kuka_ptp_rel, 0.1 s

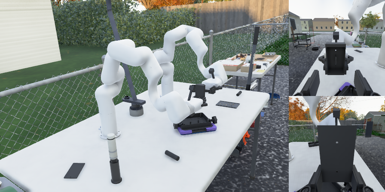R joints 13 22 -5 128 98 87 -150, 492 -27 198, 0 100 -1, 100 0 0, 50. L joints 34 19 -35 130 97 99 -145, 489 73 233, 0 -100 0, -100 0 0, 66. Camera 1039 -1213 677, -59 74 -32, 80 60 -7

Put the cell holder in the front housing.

R: PTP_REL {A1 0.08, A2 0.02, A3 0.10, A4 0.03, A5 0.13, A6 -0.11, A7 -0.06}
R: GRIP(40.9)
